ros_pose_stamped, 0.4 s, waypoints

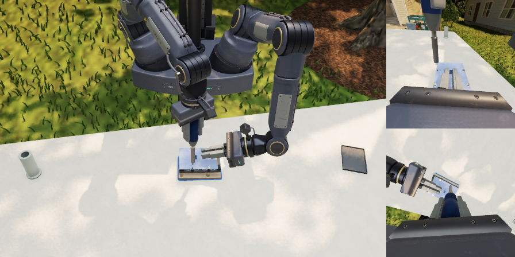R 513 22 205, -1 0 -100, 60 -80 -1, 32. L 472 60 77, 0 -96 -28, -100 0 0, 7. Base. Camera 1233 56 920, -72 -3 -69, -5 100 0
right_pose: {position: {x: 0.5128, y: 0.0217, z: 0.2052}, orientation: {x: -0.949, y: -0.316, z: 0.005, w: 0.001}}
right_gripper: {position: 0.0324}
left_pose: {position: {x: 0.4716, y: 0.0602, z: 0.0775}, orientation: {x: 0.564, y: -0.568, z: 0.424, w: 0.423}}
left_gripper: {position: 0.0075}
base: {forward: 0.0000, left: 0.0000, turn_left: 0.000}

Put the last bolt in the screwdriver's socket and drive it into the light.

right_pose: {position: {x: 0.5106, y: 0.0203, z: 0.1922}, orientation: {x: -0.949, y: -0.316, z: 0.004, w: 0.005}}
right_gripper: {position: 0.0000}
left_pose: {position: {x: 0.4715, y: 0.0602, z: 0.0773}, orientation: {x: 0.563, y: -0.568, z: 0.425, w: 0.423}}
left_gripper: {position: 0.0087}
base: {forward: 0.0000, left: -0.0001, turn_left: 0.000}
